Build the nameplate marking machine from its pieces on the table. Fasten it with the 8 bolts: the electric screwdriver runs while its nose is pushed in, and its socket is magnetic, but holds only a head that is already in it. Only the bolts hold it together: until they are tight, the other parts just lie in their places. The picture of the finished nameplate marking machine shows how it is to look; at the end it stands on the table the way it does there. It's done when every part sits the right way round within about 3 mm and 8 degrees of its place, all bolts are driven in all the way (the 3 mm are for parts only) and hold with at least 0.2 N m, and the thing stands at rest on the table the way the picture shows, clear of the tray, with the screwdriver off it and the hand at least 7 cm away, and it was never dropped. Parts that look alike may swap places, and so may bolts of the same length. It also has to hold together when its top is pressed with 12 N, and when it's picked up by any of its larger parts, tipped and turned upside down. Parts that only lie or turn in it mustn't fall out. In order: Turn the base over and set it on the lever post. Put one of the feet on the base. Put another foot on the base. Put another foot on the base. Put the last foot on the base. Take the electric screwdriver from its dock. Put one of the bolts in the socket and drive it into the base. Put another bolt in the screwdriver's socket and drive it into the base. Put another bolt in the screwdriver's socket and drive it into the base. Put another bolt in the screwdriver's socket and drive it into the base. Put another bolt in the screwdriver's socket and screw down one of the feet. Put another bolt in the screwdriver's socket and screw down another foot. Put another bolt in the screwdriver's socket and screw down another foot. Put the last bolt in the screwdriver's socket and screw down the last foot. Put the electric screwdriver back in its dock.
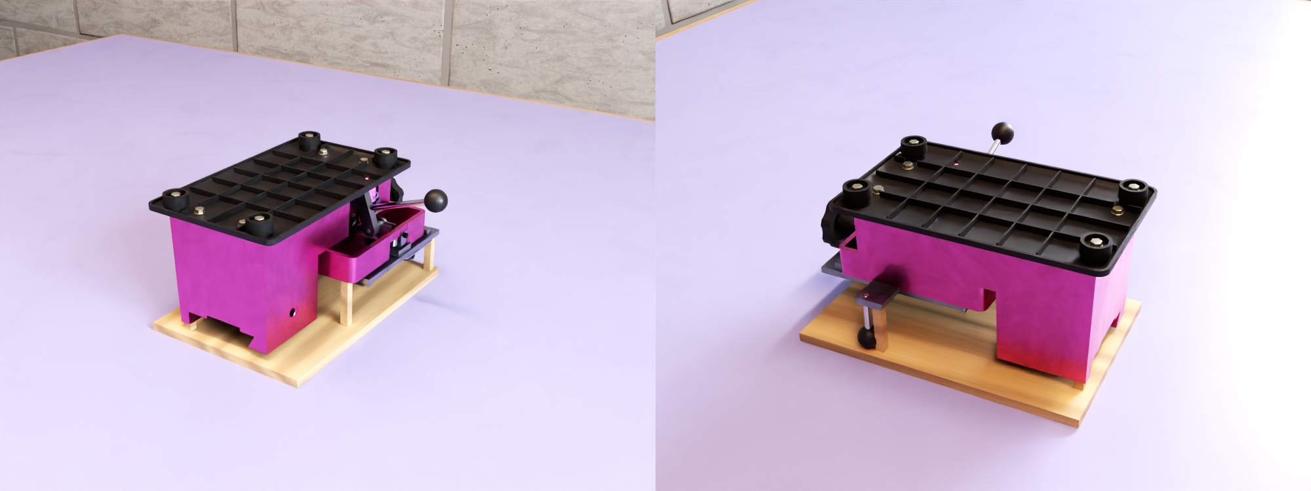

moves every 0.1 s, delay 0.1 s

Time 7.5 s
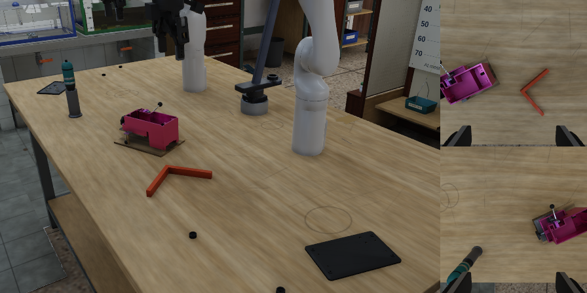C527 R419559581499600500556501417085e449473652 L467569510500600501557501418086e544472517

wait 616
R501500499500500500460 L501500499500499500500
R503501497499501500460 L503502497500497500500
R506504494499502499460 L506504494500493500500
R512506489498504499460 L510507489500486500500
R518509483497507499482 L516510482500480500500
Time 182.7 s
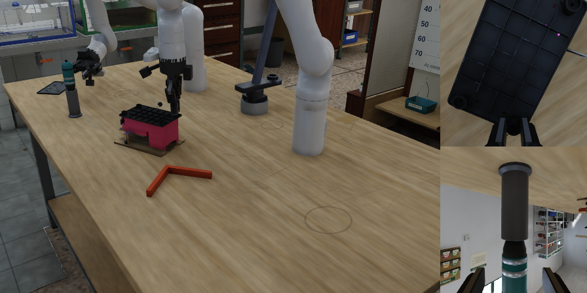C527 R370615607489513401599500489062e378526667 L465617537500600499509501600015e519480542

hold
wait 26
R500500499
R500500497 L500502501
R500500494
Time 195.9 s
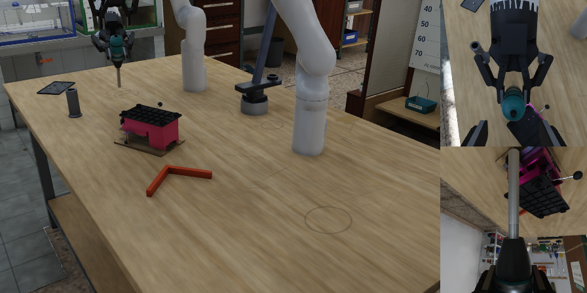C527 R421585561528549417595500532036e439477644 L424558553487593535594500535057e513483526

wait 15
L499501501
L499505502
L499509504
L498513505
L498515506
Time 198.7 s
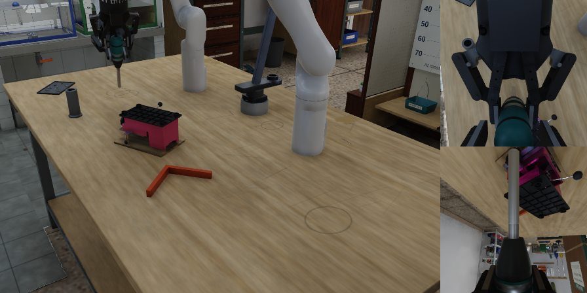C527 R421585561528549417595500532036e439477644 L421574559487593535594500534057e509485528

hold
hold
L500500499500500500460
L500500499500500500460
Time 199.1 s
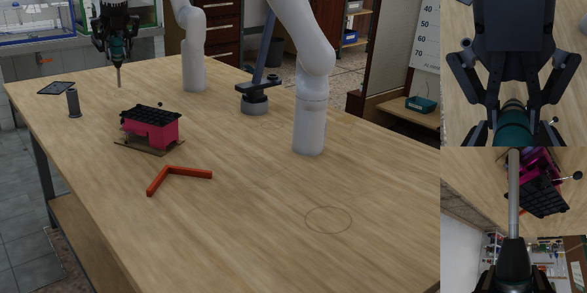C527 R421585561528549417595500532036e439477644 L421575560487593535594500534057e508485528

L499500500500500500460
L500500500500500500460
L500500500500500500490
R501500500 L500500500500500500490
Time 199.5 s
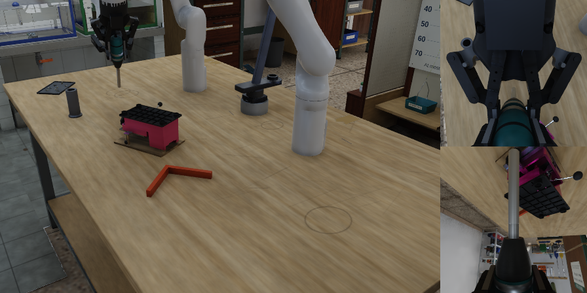C527 R421585561528549417595500532036e439477644 L421575559487593535594500534037e508485528

L500500500500500500490
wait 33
R500500500500500500526
hold
hold
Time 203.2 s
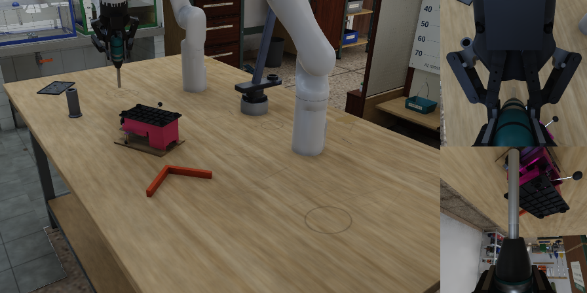C527 R422585561528549417595500532048e439477644 L421575559487593535594500535037e508485528

hold
R499499501
R498498504
R496495509
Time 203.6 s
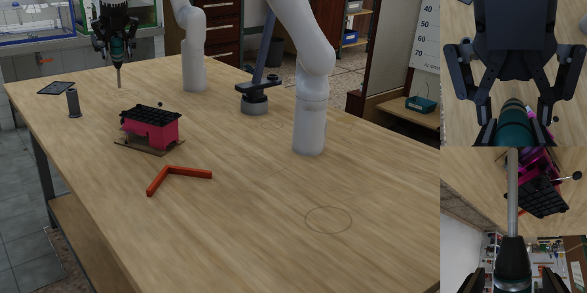C527 R421585562528549417595500532062e439477644 L421575559487593535594500534037e508485528

R494491516
R492489521500499501500
R488492524501498502500
R486497523502497503500
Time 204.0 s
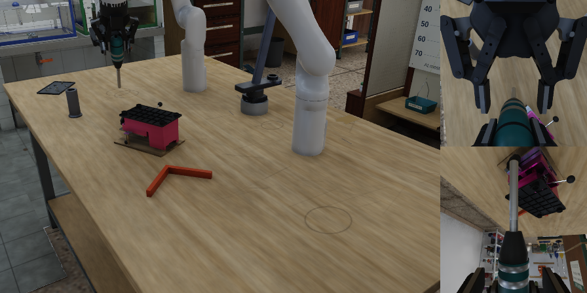C527 R419581569527549417595501532062e441476649 L421575559487593535594500534037e508485528

R482504522503496506500
R479510522504495509460
R475515525505493511460
R471518529505491512460
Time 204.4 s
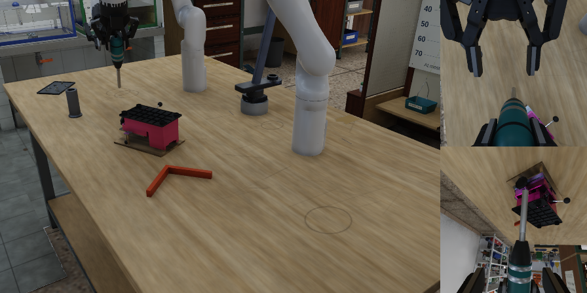C527 R410583579527556422592510538053e439476650 L421575559487593535594500534037e508485528

R469520532506490513468
R467521534506490514500
R466520534507489514500
R467521534507488513500
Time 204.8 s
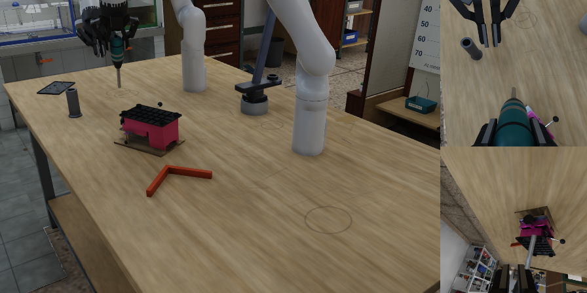C527 R396592593525567430582523552009e431479650 L421575559487593535594500534037e508485528

R466520534507488513500
R466521535507488513500
R466520534507487512500
R466520534508487511500
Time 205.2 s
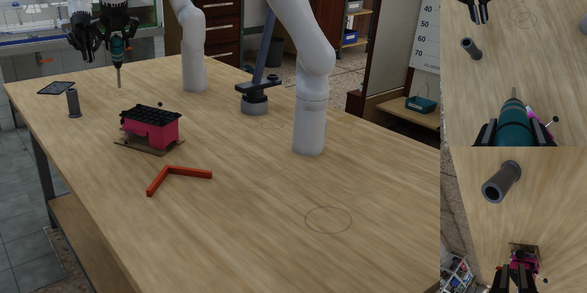C527 R382600608523578442566532569009e422483650 L421575559487593535594500534037e508485528

R467520534508487511500e480512495
R467520534507486511500
R466521534507486510500
R465520534508486509500
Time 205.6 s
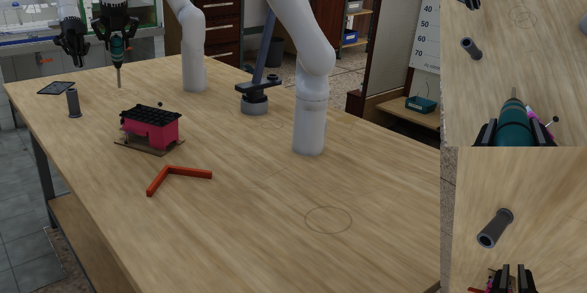C527 R367608623521587455545532583009e413489649 L421575559487593535594500534037e508485528

R466520534508486509500
R466520534508485509500
R466520534508485508500
R466519534509485507500
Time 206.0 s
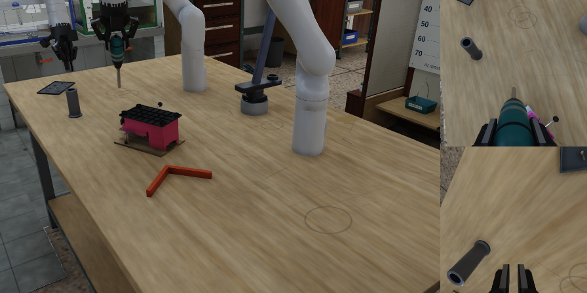C527 R352617637518594470521527594009e403496650 L421575559487593535594500534037e508485528

R466519534509485507500
R466520533509485506500
R467520534509484506500
R468519532508484505500
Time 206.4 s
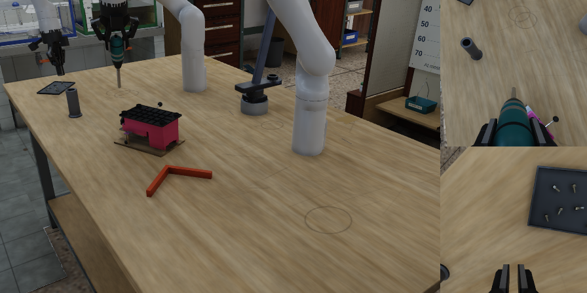C527 R337625652514598485497515599009e394505651 L421575559487593535594500534037e508485528

R469517530508486504500
R473515527507488503500e484521498
R479512520506490503500
R484511516505493502500
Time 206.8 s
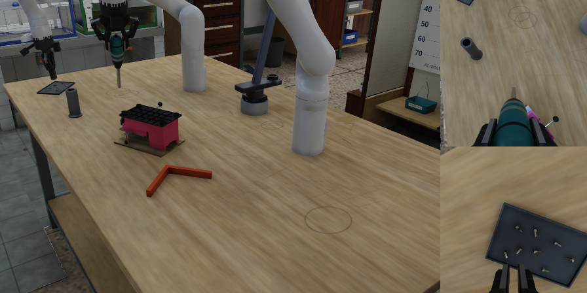C527 R325632664511599498476505597009e386514651 L421575559487593535594500534037e508485528

R490513509503495501500
R495514506502497501500
R498512503
R500509500
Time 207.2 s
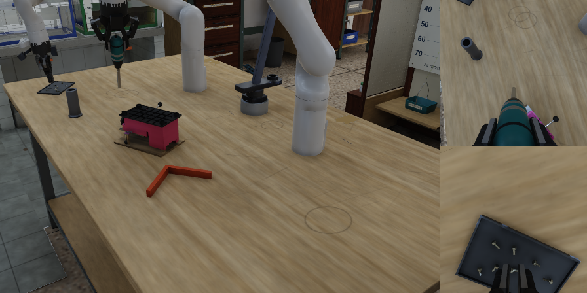C527 R321637668510599503470500595009e384518651 L421575559487593535594500534037e508485528

R500505499
R500502499
hold
hold
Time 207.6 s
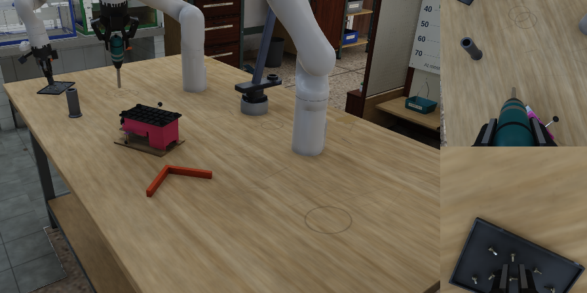C527 R321639668509600503470500595009e383519651 L421575559487593535594500534037e508485528

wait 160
R500502500
R500504500
R501507499500501500500
R500508499
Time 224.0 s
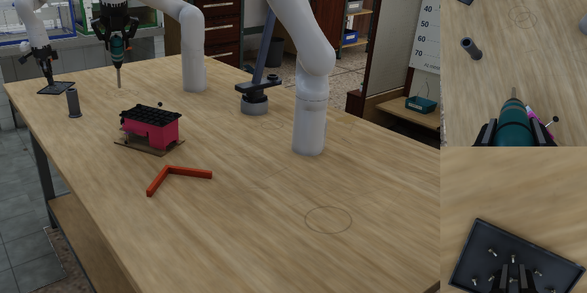C527 R321640668509600503470500595009e383520651 L421575559487593535594500534037e508485528

R500507499
R500505500
hold
hold
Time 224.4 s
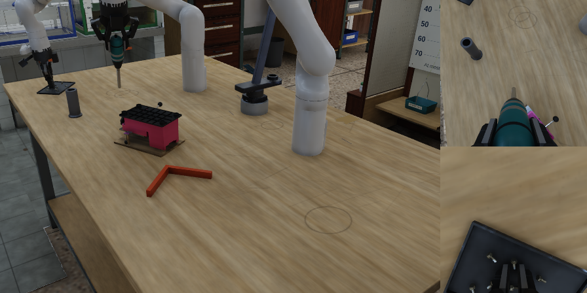C527 R321643667509600503471500596009e382521651 L421575559487593535594500534037e508485528

R500500500500500500495
R500500500500500500495
R500500500500500500495
R500500500500500500494
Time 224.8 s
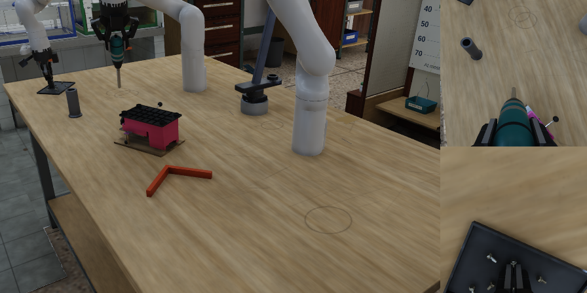C527 R321643667509600503471500596002e382521651 L421575559487593535594500534037e508485528

hold
hold
hold
hold
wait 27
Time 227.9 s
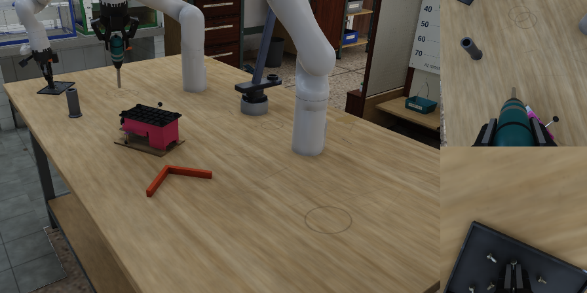C527 R321643667509600503471500596002e382521651 L421575559487593535594500534037e508485528

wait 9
R500497500 L501499499501499501500
R500494500 L504499498502497501500
R500487500 L509498496505493502500
R501482499500499499500 L516498494508488503500
R504480497499497498500 L522499491511483504500
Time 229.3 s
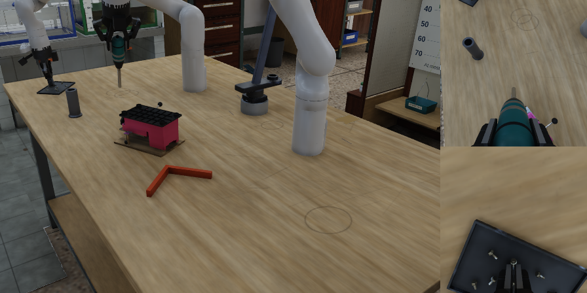C527 R321640667509600503471500596002e383519651 L423575559484591537592500539037e512483527

R508484493497495497500 L526499489514481505500
R512489490496493497500 L528498488516480504500
R516488487496490496500 L528498488517481503500e541488484
R519487485495489495500 L527498489517483502500e536491482
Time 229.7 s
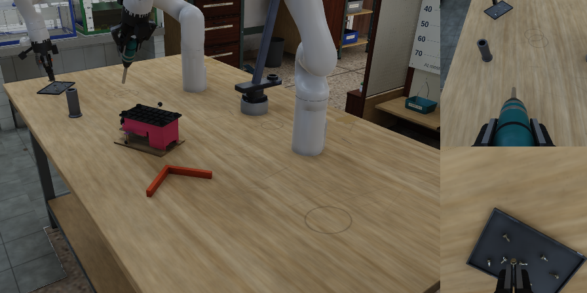C527 R325632664513599500462505593002e386514652 L434575554465580549576494564037e534474520

R523488482494487493500 L526499490516485502500
R529485477491482492500 L524498491516486502500
R535481470488478491500 L520499492514489501500
R538481468487477491500 L513499494510493500500
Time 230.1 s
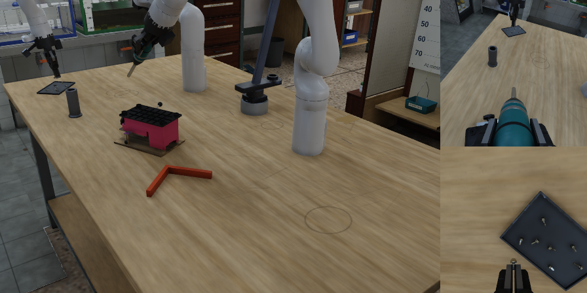C527 R336626654524597493443519580002e390509654 L445575549451566557561480577037e544472517

R538483468486478491500 L507499497506496500500
R539485469484478491500 L503499499
R540486469483478492500
R540488469482479493500e505494505
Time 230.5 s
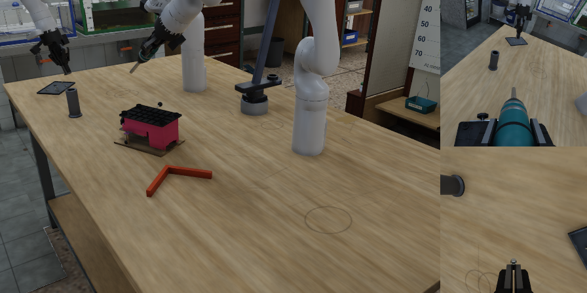C527 R353619640539591483424541551002e393505658 L448575548447562559557474578037e545472517

R540488468482479494500
R540490468481480494500
R540492468480480495500
R538493469479481495500
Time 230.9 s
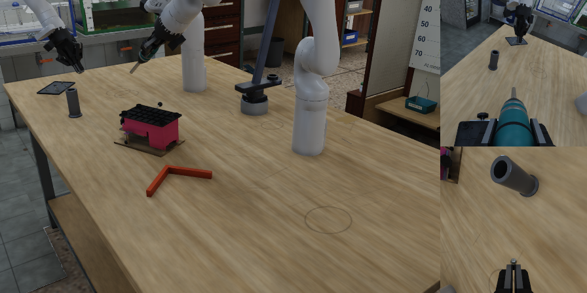C527 R369614627551583475418555517002e394503659 L448575548448562559557474578037e545472517

R538494468478482496500
R539497469478483496500
R539498468477484497500
R539500468477485497500
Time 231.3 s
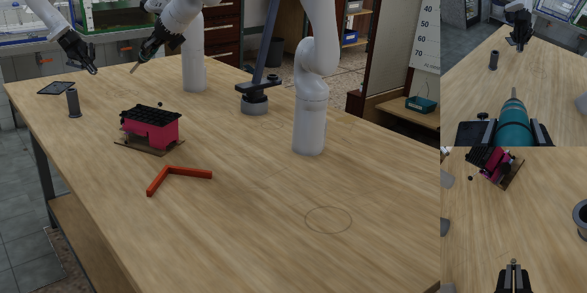C527 R388611612564569466423558472002e392505663 L448575548448562559557474578037e545472517

R538501468476486498500
R538503468475487499500
R538505468474488499500
R538507469474489499500
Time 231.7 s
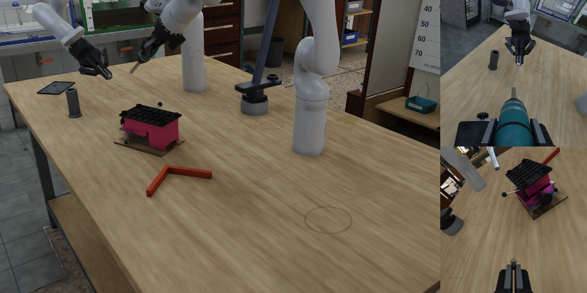C527 R405611598574553458434542438002e387512666 L448575548448562559557474578037e545472517

R537508470475490500500e481528502
R534508472477492500500
R530509475479494500500
R524508481483496500500
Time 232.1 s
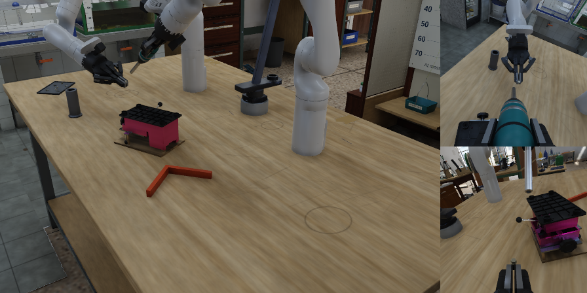C527 R419613588580539454444519420002e380521666 L448575548448562559557474578037e545472517

R517506486487497501500
R511505490492498501500
R506503494495499500500
R503502498
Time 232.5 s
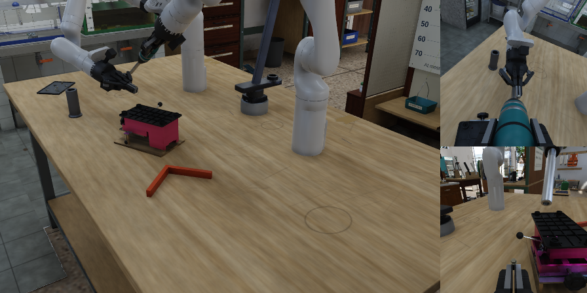C527 R427615581582529451449501414002e375532667 L448575548448562559557474578037e545472517

hold
hold
hold
hold
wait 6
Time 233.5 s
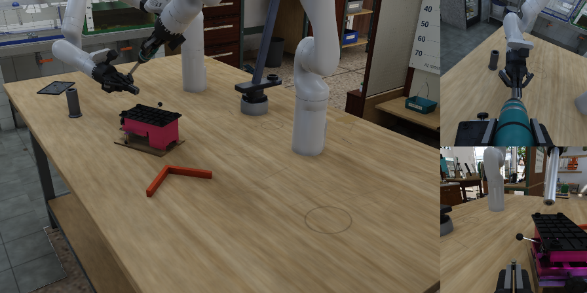C527 R427616581582529451448500414002e375533667 L448575548448562559557474578037e545472517

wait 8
L500499501500500500500
L499499503499500499500
L497498506497500497500
L495497509494500495500
L493496512493500494500
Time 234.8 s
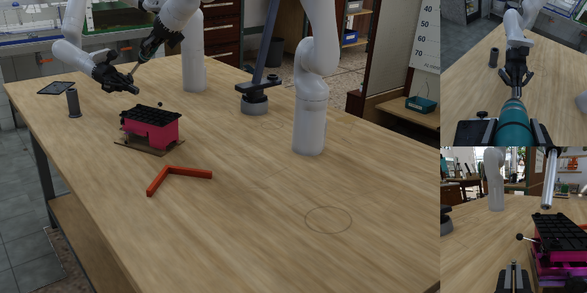C527 R427616581582529451448500414002e375533667 L447574551451567556556475579037e546472519

L493496512493500494500
L493496511493500494500
L493496511493500494500e496500512
L493497512493499494500
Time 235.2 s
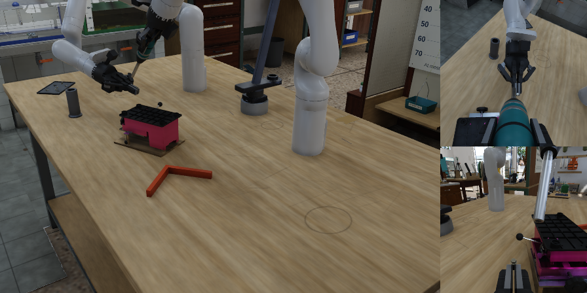C527 R427616581582529451448500414002e375533667 L444573556458577548553478582037e544472523

L493497512493499495500
L492496512493500495500
L492496513492500493500e486503514
L492496514491500492500
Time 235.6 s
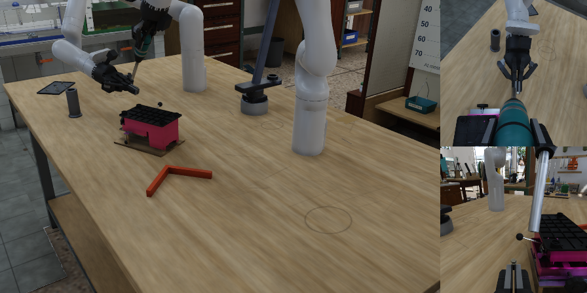C527 R427616581582529451448500414002e375533667 L440572561466586539551483584037e540472527

L491495516490500492500e480505519
L491495516490500492500
L491496516491500492500e475509524
L490496517490500491500
